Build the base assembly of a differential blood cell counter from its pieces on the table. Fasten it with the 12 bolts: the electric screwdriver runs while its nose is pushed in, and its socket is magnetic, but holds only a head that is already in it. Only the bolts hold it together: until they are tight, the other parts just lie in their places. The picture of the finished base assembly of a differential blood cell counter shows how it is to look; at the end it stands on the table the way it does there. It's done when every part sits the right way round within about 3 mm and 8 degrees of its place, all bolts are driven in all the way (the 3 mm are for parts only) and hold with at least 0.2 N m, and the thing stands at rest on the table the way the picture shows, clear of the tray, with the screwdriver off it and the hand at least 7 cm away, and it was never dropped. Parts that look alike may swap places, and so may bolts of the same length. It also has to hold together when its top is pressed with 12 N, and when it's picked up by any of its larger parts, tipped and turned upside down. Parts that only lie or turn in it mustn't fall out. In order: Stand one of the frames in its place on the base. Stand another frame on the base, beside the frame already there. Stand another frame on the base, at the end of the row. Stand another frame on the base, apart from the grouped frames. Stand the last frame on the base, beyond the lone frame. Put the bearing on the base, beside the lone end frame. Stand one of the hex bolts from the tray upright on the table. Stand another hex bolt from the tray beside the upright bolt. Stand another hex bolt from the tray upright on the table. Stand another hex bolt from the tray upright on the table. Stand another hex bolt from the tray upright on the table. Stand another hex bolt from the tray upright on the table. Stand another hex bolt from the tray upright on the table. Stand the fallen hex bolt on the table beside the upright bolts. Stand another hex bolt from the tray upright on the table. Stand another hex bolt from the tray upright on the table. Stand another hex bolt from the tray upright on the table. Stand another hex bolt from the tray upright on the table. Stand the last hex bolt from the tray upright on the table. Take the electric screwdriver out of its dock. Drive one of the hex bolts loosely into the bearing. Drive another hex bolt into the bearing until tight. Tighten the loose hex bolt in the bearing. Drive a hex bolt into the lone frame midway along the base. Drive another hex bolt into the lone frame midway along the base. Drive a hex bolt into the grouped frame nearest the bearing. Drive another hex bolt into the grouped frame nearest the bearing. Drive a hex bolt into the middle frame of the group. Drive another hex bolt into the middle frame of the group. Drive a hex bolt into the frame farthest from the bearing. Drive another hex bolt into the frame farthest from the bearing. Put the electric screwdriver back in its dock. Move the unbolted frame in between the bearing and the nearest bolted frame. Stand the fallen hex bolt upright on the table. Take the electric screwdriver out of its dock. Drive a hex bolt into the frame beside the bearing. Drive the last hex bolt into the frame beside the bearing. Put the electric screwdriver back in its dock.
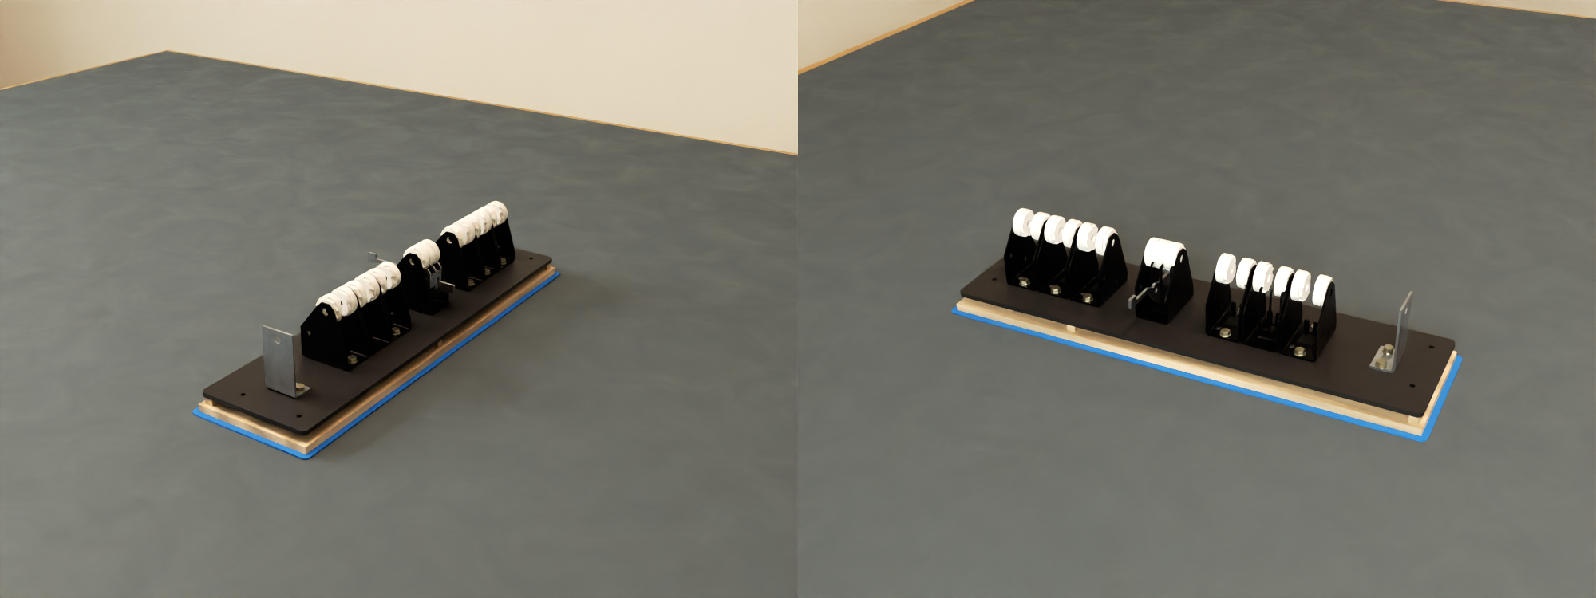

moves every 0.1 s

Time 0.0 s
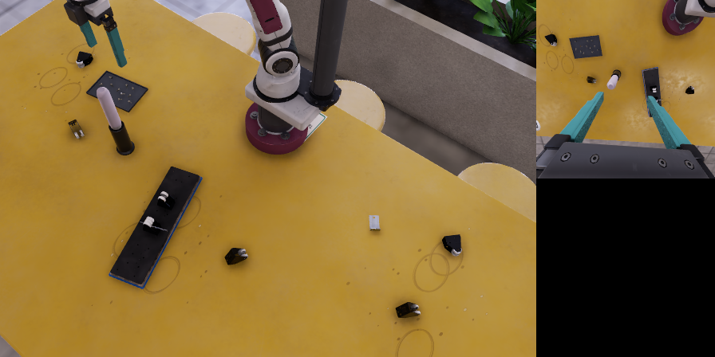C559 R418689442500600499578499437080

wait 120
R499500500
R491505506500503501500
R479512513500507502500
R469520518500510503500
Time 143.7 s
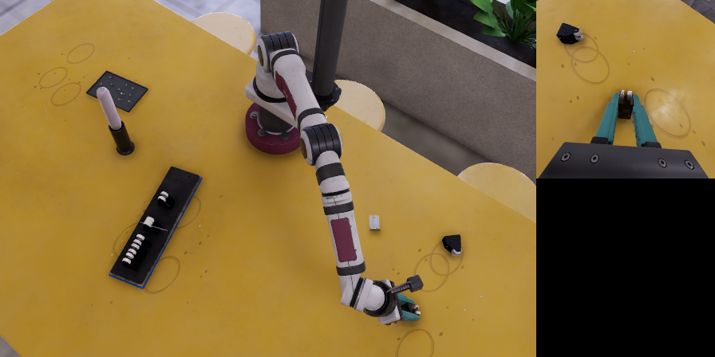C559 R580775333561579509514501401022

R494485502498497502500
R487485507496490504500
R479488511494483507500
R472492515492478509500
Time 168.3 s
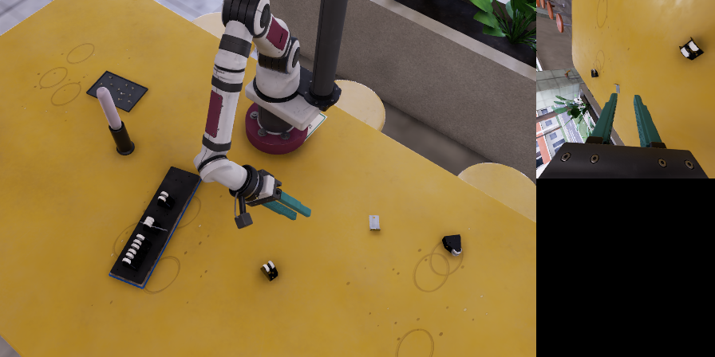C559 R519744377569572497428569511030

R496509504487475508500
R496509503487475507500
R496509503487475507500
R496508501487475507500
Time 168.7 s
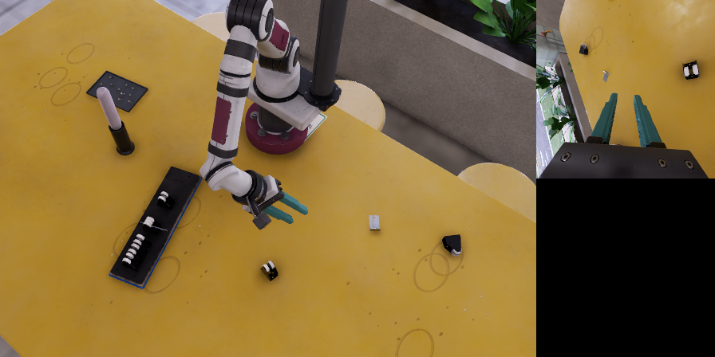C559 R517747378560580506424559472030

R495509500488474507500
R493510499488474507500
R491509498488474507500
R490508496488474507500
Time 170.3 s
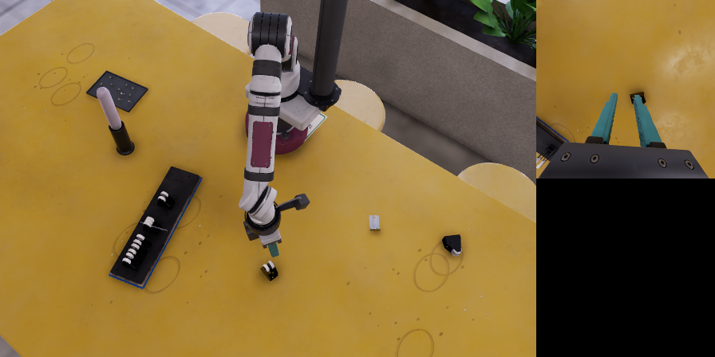C559 R503759364509599506535503406030

R494503483493475507500
R494505484494478507500
R496506489496485505500
R499506495498493503500
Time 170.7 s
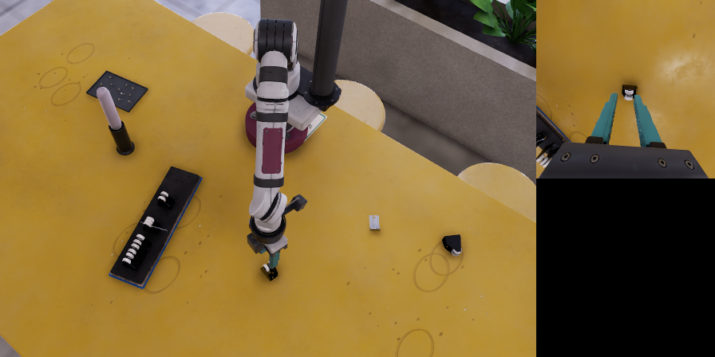C559 R501761359500600501559501419030

R500504499499498501500
hold
hold
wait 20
R501503498500499500500
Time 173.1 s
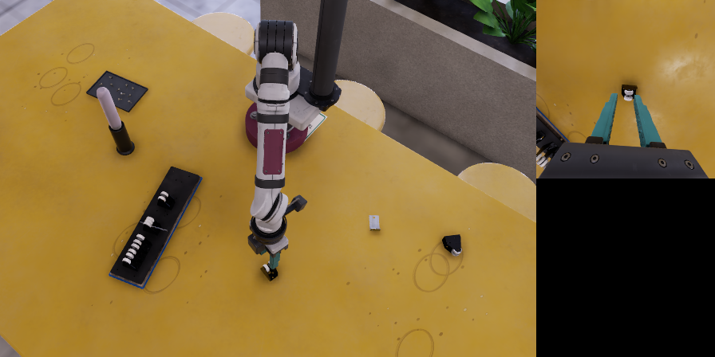C559 R501762359499600500559501419030

R501509495
R501513494
R501513497
R500511499
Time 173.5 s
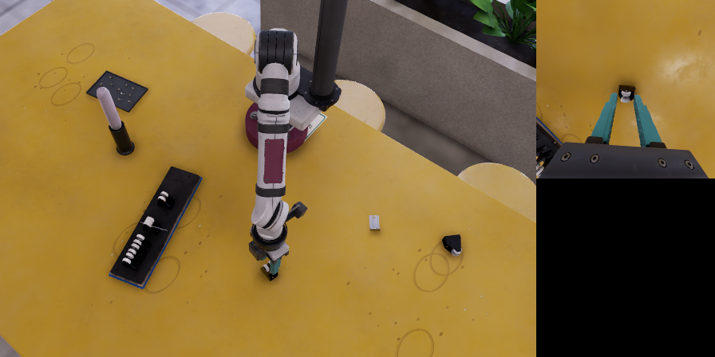C559 R501766357499600501560501420030

R500510500
R500508500
hold
hold
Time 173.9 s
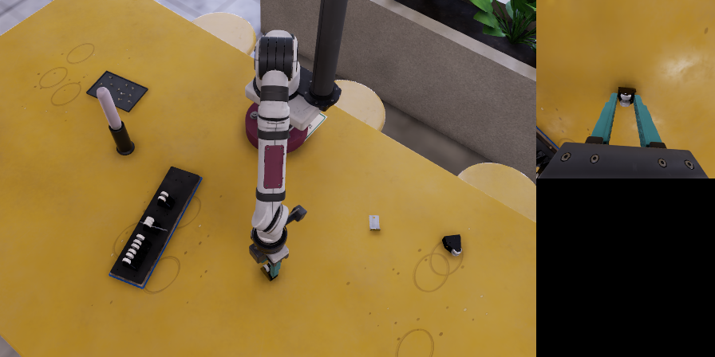C559 R501769357499600500560501420030

hold
R500500500500500499470
hold
hold
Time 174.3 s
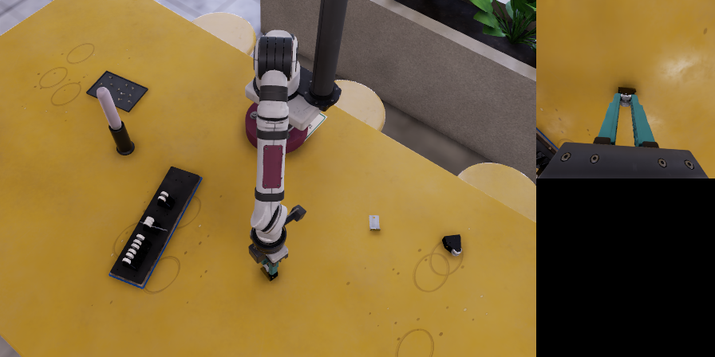C559 R501769357500600500560500420018

hold
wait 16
R499495500
R496486499500499500500
R488478501500498500500
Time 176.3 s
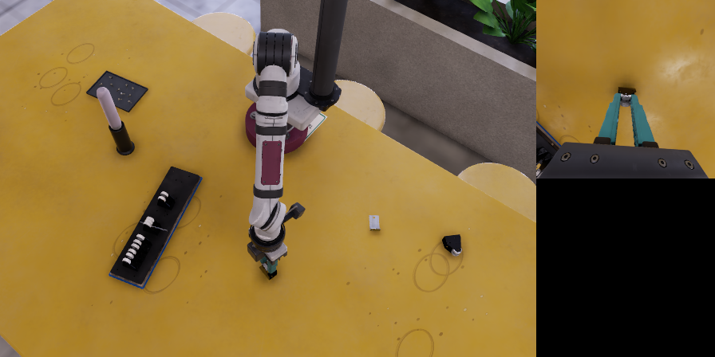C559 R500766357500600500560500420018

R476475504500495501500
R464476507500493501500
R456478510500491501500
R454480513501490501500
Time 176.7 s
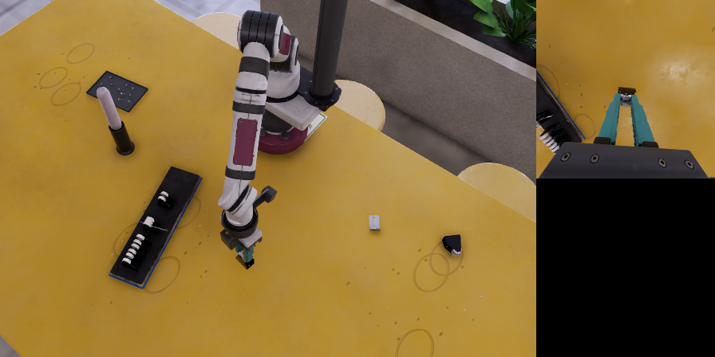C559 R485756360500600499568499427018

R454481514501490501500
R453484516501490501500
R452488519501489501500
R453492523501489501500
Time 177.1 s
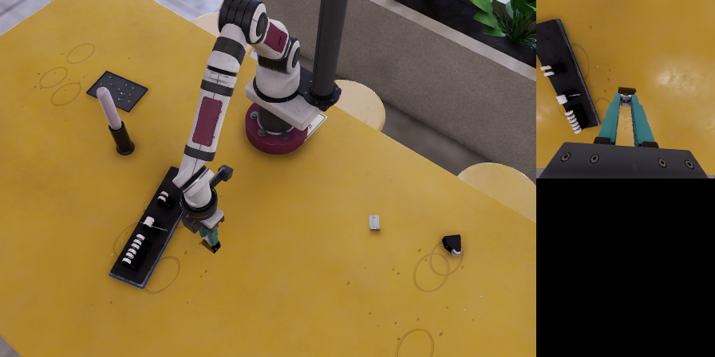C559 R466750367501600500579499438018

R454495526501489501500
R455498530500489501500
R456500534500489501500
R458503536501489502500
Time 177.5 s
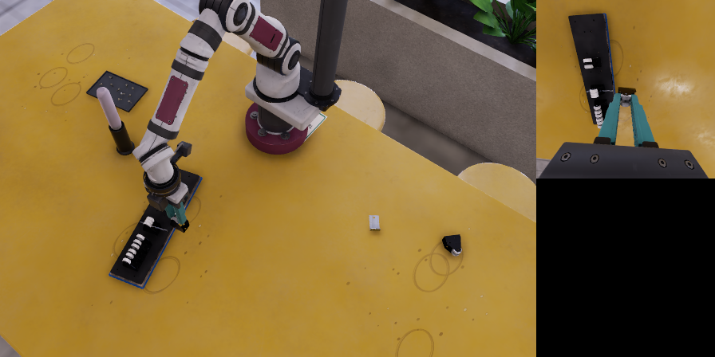C559 R448749380501600499587498451018

R460507536502489502500
R467512532501490501500
R476518525501492501500
R485523517501495501500
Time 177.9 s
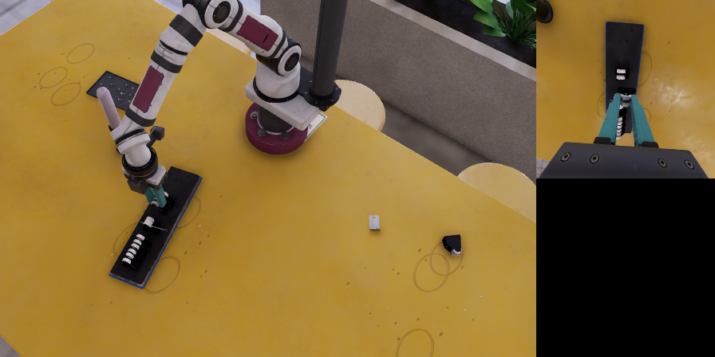C559 R436755391501600500593499462018

R492525508
R497522503
R499516501
R500509500
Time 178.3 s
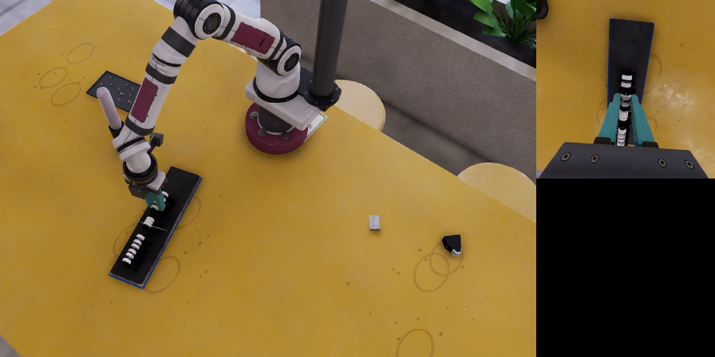C559 R435763393500600500593500463018

R500504500
hold
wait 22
R501501501
R502503504
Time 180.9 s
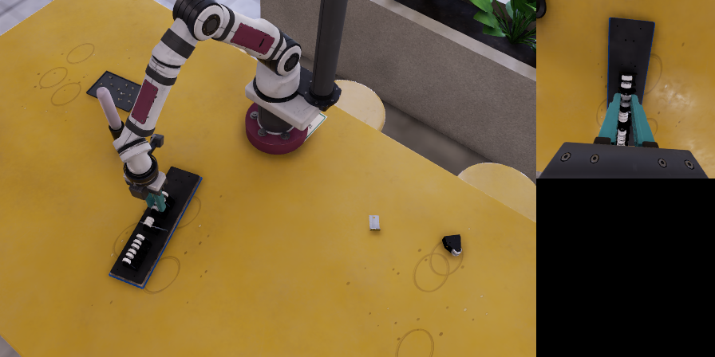C559 R435764393500600500593500463018

R502504505
R502505504
R501504502
R500504501
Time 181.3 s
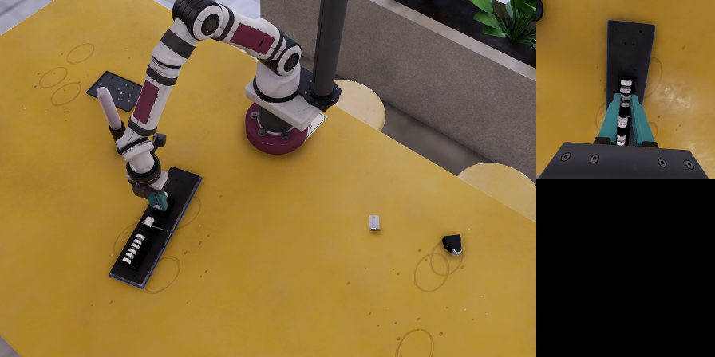C559 R436765394500600500593500463018

hold
hold
R499503500
hold
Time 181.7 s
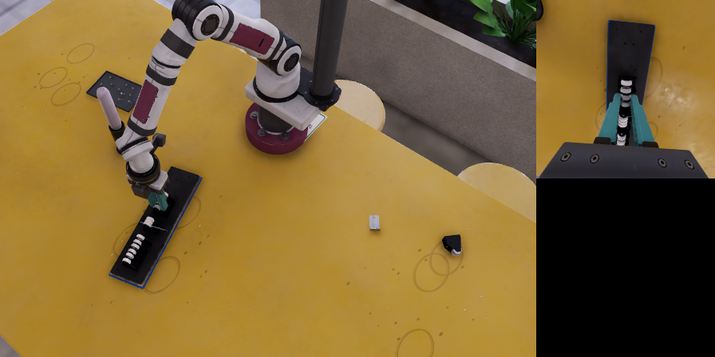C559 R436765394501600500593499463018

R500503500
hold
R501502501
hold
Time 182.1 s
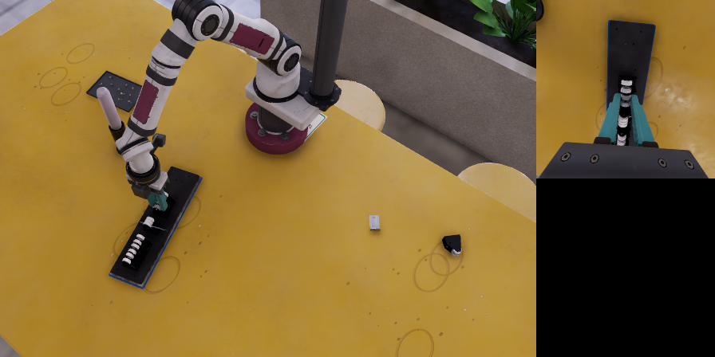C559 R436765394500600500593500463018

R500503502
R499503502
hold
R499502501
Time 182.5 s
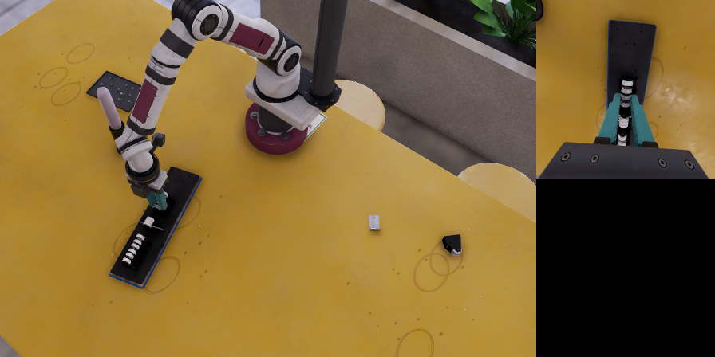C559 R435765394500600499593499463018

R499502500
hold
R500501499
R501501499
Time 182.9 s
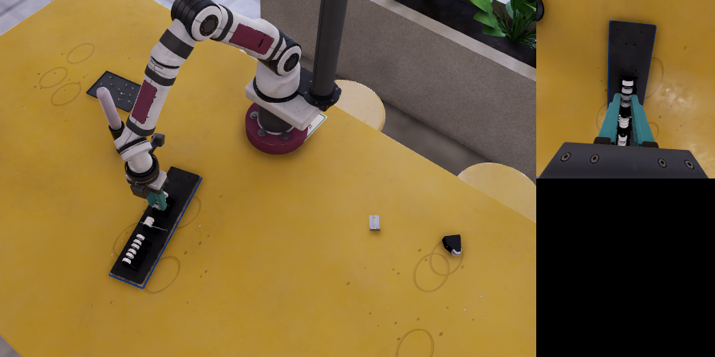C559 R435765394501600500593500463018

R502501499
R502501500
R502501501
R502502502
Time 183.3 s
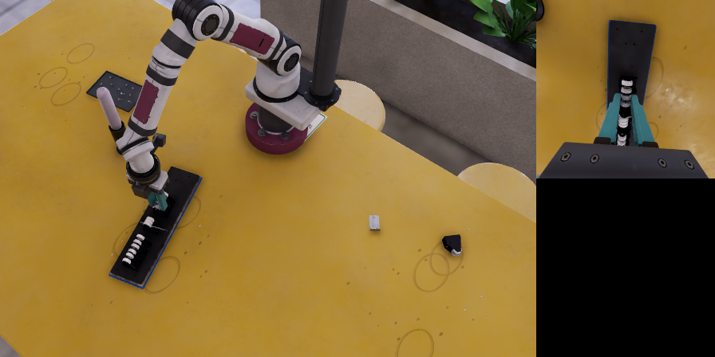C559 R436765394500600500593500463018

R501502502
R500502502
hold
R500502501
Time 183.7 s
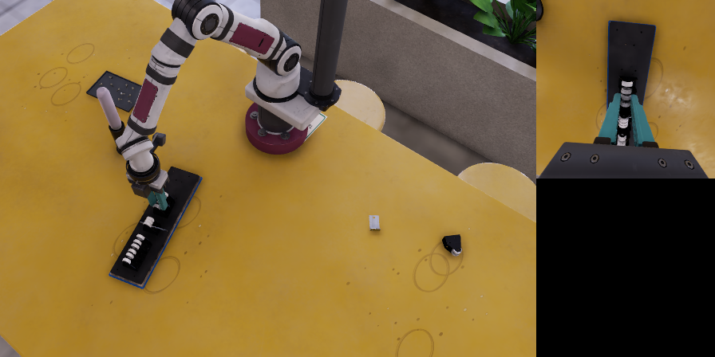C559 R436765395500600499593499463018

R500502500
hold
hold
hold
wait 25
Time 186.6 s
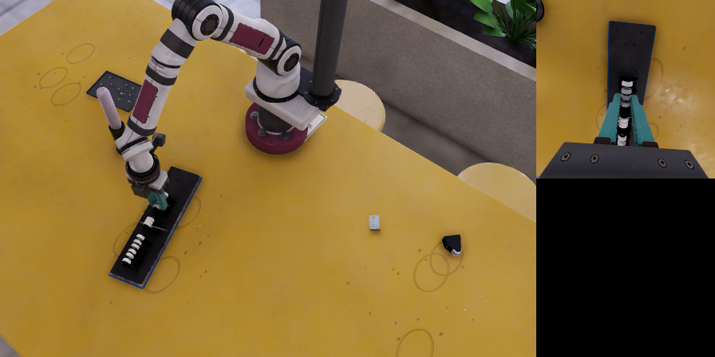C559 R436765395500600500593500463018

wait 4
R501502500500500500515
R501502500500500500509
hold
hold
hold
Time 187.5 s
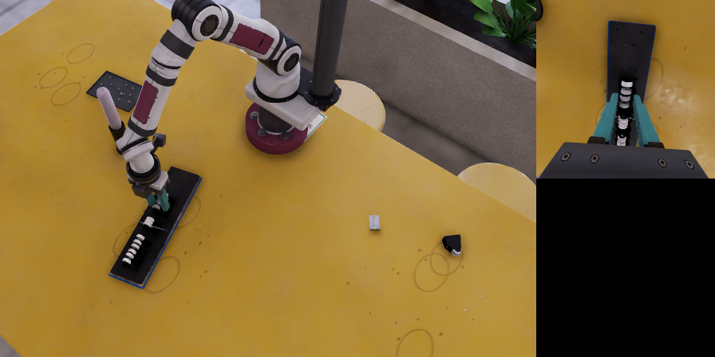C559 R436766395500600500593500463027

R500495500
R500486500
R505478496500500499500
R513475491499502497512
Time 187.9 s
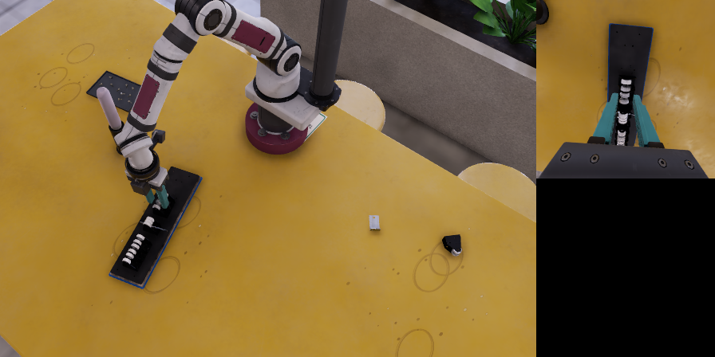C559 R437761394501600500593499463027

R524479484499504494500
R536486476498505491500
R545493472498506490500
R549497471498507489500
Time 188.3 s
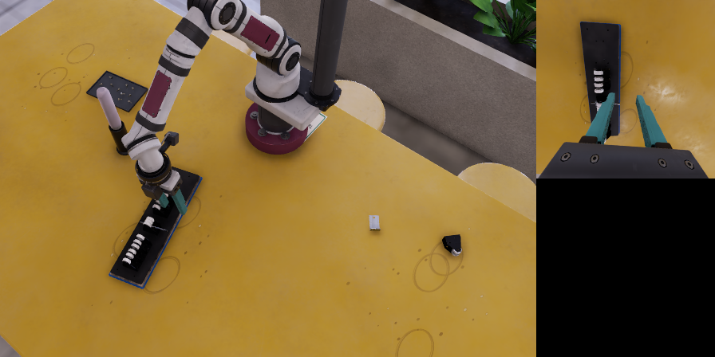C559 R450754386510599498590490457039

R550500473498508488500
R551501474498508487512
R552502476499508487500
R554504478500508487500
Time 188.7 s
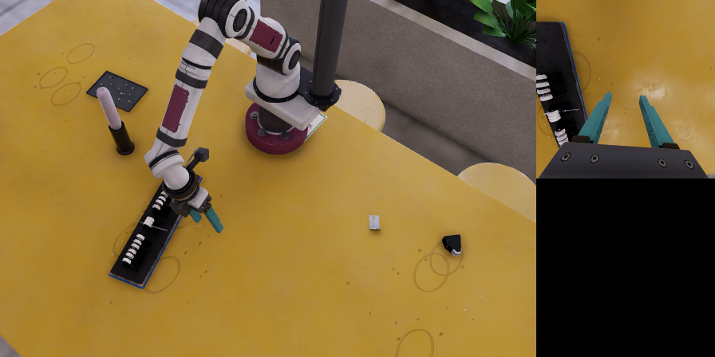C559 R470755375525597495582476448051

R555504481501508487500
R555502483501508487513
R556502485502508487500
R557504486502508487500
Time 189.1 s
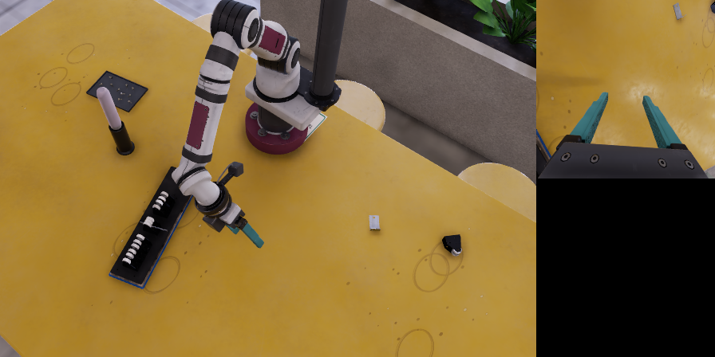C559 R493756368540592494571465438064

R557505487503509487500
R556503487504509487500
R555503489505509487500
R554504492505509487500
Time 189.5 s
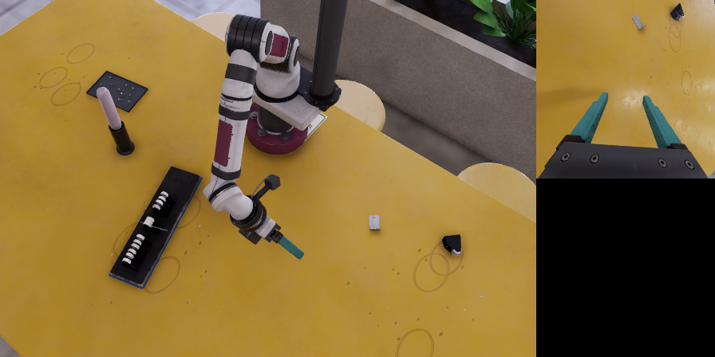C559 R516757363553584493556459428064

R555504494506509487500
R557501495506509488500
R557500497507510488500
R556502500508510488500
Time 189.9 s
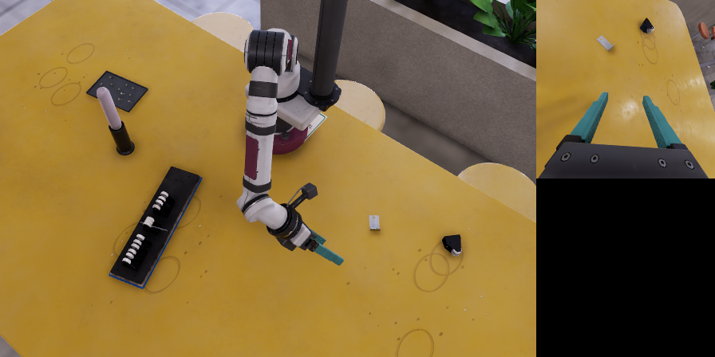C559 R538758361565576493540458418064

R556504502509510488500
R556505503510510488500
R556505505510510489500
R555505506511510489500
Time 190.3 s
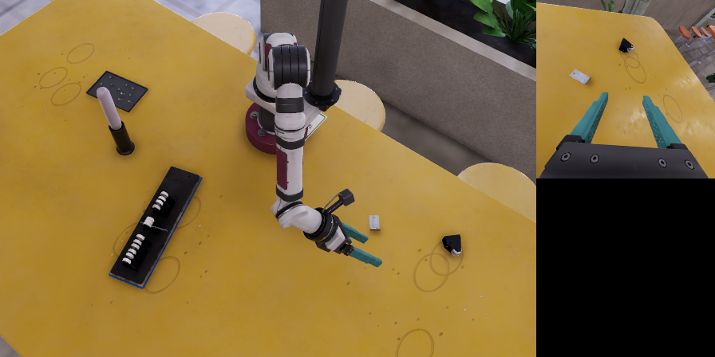C559 R561760362575566494523466409064

R555505509512511490500
R554506513513511490500
R553508515513511491500
R552510515513511491500
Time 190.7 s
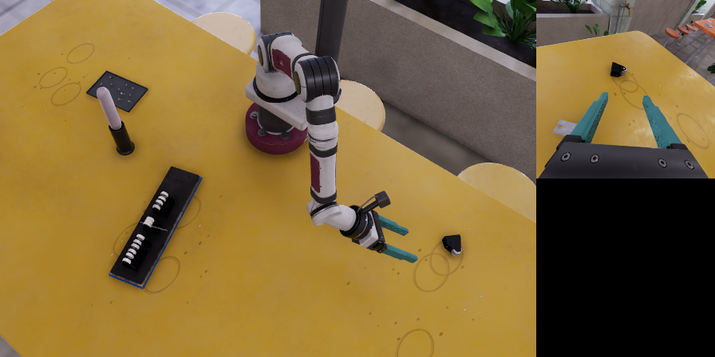C559 R584762367582557493505481402064

R549513516513512492500
R544513517512511493500
R533511514509508495500
R521508508506505497500
